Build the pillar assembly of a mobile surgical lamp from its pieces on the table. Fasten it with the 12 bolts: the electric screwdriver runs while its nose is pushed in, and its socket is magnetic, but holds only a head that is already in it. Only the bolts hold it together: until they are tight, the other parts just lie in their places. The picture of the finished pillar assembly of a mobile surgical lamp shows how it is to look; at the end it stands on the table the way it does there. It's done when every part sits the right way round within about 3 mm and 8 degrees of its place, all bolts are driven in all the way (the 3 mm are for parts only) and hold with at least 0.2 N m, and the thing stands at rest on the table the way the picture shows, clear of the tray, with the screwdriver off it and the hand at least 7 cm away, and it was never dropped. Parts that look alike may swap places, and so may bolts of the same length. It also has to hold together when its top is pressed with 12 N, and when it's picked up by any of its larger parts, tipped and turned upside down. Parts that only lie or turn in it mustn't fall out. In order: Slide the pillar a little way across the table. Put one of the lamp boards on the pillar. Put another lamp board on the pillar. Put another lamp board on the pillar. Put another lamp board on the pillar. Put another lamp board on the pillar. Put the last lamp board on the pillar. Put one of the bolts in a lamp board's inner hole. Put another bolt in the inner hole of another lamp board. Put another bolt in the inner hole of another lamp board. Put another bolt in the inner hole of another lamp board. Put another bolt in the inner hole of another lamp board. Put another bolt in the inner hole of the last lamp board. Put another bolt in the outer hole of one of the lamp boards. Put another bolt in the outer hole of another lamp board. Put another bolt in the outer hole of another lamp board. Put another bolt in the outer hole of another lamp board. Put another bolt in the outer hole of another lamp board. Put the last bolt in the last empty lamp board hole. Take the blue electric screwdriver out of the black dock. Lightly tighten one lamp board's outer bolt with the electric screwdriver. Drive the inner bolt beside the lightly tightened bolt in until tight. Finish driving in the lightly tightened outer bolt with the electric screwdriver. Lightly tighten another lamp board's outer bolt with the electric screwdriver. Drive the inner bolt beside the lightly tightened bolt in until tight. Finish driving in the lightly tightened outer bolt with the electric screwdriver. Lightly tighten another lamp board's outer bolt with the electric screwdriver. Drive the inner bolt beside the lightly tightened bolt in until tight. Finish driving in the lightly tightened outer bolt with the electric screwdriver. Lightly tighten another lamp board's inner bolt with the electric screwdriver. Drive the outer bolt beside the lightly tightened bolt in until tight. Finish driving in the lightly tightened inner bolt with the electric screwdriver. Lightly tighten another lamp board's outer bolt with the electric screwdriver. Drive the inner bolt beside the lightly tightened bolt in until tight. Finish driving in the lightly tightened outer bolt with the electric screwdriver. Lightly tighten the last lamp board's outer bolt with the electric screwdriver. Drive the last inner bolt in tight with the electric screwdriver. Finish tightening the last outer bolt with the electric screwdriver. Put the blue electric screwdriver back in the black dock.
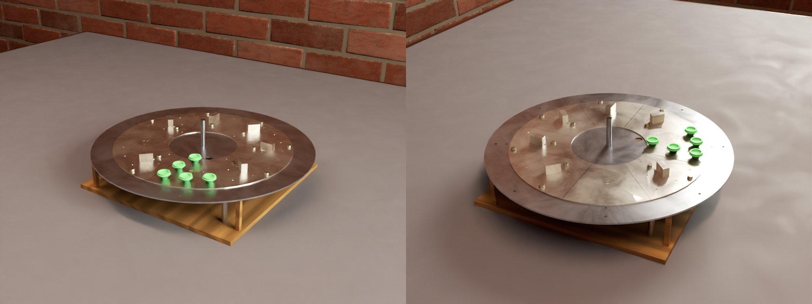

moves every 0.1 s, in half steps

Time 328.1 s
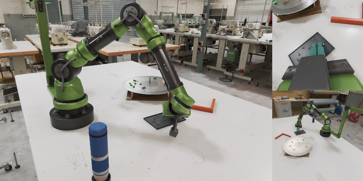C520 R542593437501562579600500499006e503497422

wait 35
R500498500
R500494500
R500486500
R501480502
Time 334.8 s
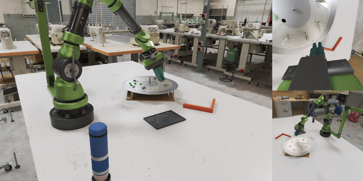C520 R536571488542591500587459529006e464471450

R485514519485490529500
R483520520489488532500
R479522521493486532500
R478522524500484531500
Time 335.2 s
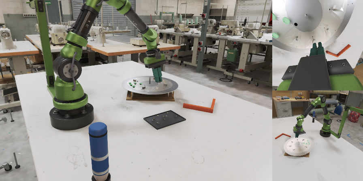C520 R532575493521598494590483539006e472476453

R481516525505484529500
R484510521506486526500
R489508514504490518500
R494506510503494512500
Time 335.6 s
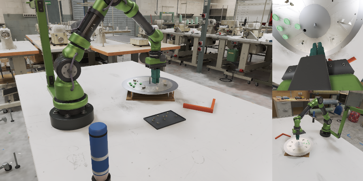C520 R529578497503600498588498547006e478479453

hold
R498500501
hold
hold
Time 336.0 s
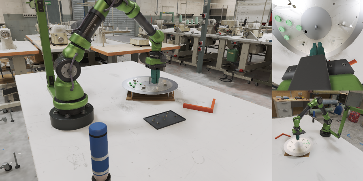C520 R528578498500600500587500549006e479480453

hold
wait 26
R500504500
R499508498
R499514498
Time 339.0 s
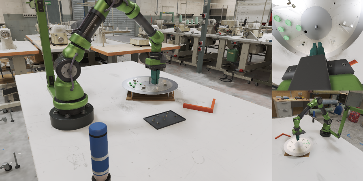C520 R528579498500600500587500549006e479480454

R500516500
R498514501
R498508501
R500504500
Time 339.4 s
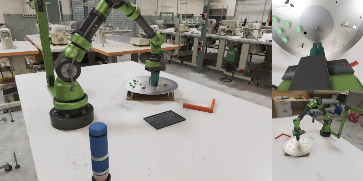C520 R528582498500600500587500549006e480481454

hold
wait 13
R500502500
R500504500
R500506500
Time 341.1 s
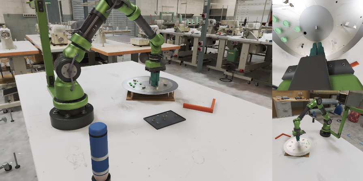C520 R528582498500600500587500549006e481481454

hold
R501502497
hold
R500504500
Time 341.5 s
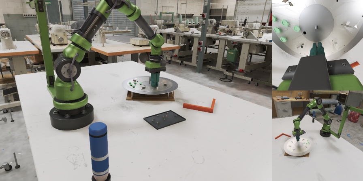C520 R528583498500600500587500549006e481481454

hold
hold
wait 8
R502502499
R502502499500500500514
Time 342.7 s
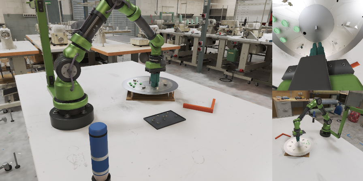C520 R528583498500600500587500549006e481481454

R500502500500500500507
R500500500
hold
hold
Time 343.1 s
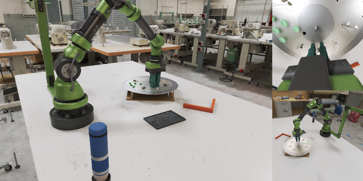C520 R528584498500600500587500549020e481481454

hold
hold
hold
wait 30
R500498500
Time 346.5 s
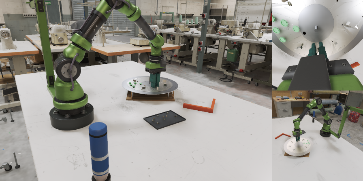C520 R528584498500600500587500549013e481481454

R500492500
R500486500
R499480498
R501478493498502496500
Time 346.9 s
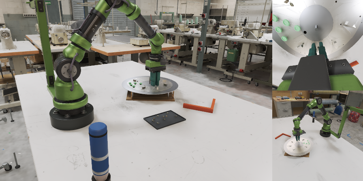C520 R528581498500600500587500549013e480480454

R505476488497504490500
R512478483496506482500
R515482477494508474500
R519484471496510469500
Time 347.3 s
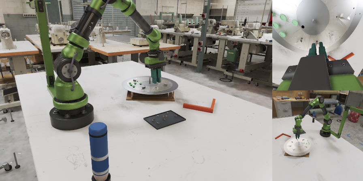C520 R530576494513599496589490545013e474476453

R523482469499510467500
R522482467504508467500
R518484469508504467500
R512490470513500471500
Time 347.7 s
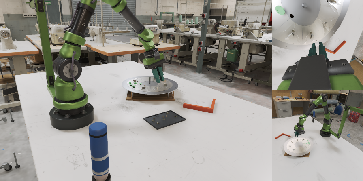C520 R535572487537593497586467539013e465472450

R509496469517498476500
R507504468520494481500
R503512465520492486500
R502516463519490489500
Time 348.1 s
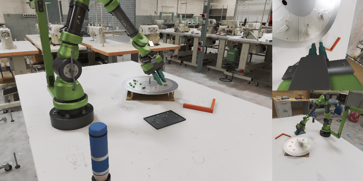C520 R536573480550586512578449536013e460469445

R501518462518488491500
R500516460519488493500
R501516457519490493500
R501514457519490493500
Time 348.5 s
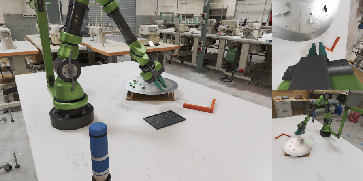C520 R536577471554580528572440535013e461469441

R501512457520490495500
R501508457522490496500
R499506461524490499500
R497504466526488503500
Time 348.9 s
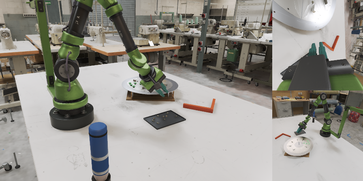C520 R536579461553572544567432529013e467470437

R494504470527488509500
R490506471527488518500
R487508473523486524500
R486508476520486528500
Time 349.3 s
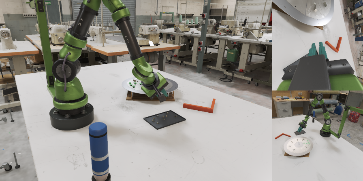C520 R534580455540567563573436523013e476474431

R484510477517488530500
R484512477511488532500
R483514475510488533500
R482512473508488534500
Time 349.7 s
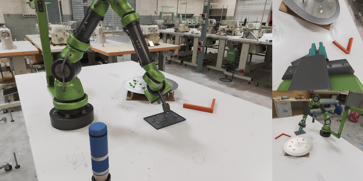C520 R530582450517567572584452524013e484478427

R481512471506488535500
R483510470503488534500
R483510470502486535500
R485512469501486533500
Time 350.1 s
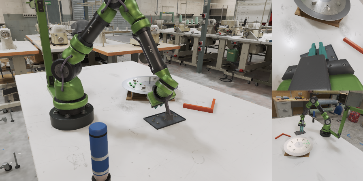C520 R526585443492566575591474532013e491484423

R484512468500486531500
R484510468499486530500
R488506470497488526500
R492504479497492517500
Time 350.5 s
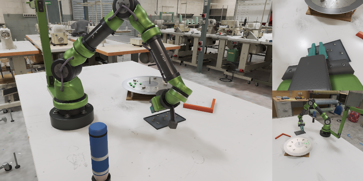C520 R523587436470562572591495541013e498491420

R496504487498494510500
R498502492498496505500
hold
hold
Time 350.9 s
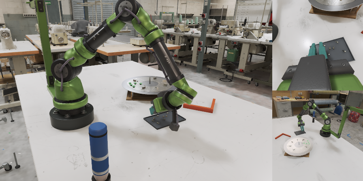C520 R523587434465562571590500544013e499493420

hold
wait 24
R500504500
R498510501
R498516501500502500500
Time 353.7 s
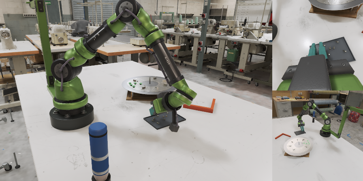C520 R522589435465562571590500544013e499494420

R500520500
R499520498
R499516498
R500512500
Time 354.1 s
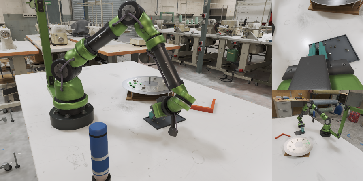C520 R522592434466562571590500543013e501496420

R500506500
R500504500
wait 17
R501500502
R503500505
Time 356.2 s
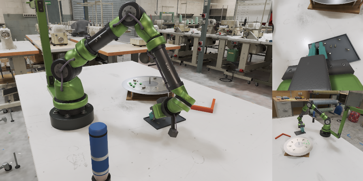C520 R522593434466562571590500543013e502497419

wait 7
R499502498
hold
hold
hold
R500502500500500500487
hold
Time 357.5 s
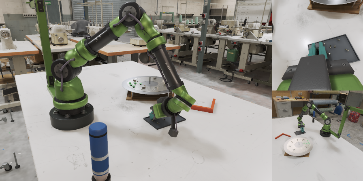C520 R523593435466562571590500543013e502497420

hold
hold
hold
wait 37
R498498501
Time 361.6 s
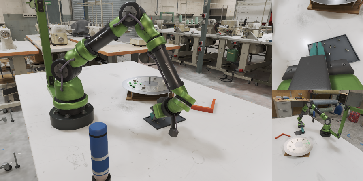C520 R523593435466562571590500543006e502497420

R498494501
R500486500
R501480502
R504478507500502496500
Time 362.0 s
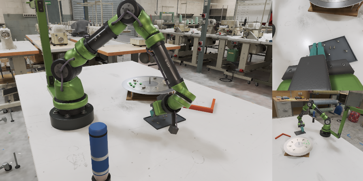C520 R523590435466562571590500543006e500495420

R506478513502502490500
R510480520505502482500
R512484530506504475500
R515490535505506469500
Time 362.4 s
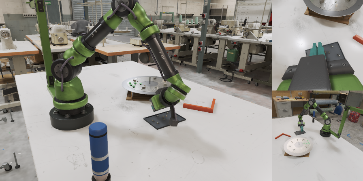C520 R525586440478564574590484540006e496490422

R516492537503506465500
R513492536500504464500
R513490536500504464500
R514490533499504462500
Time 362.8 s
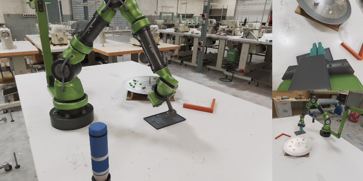C520 R528584447496567574585463537006e490483425

R513488531498504463500
R515488531496504464500
R517488530495502462500
R516488528493502463500
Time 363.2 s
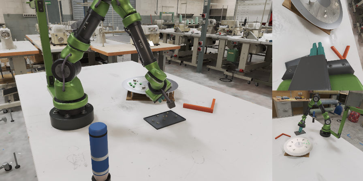C520 R531582455519567572570440537006e483478428

R516486528490502465500
R517486530488502466500
R519488529485502465500
R519486529483500466500
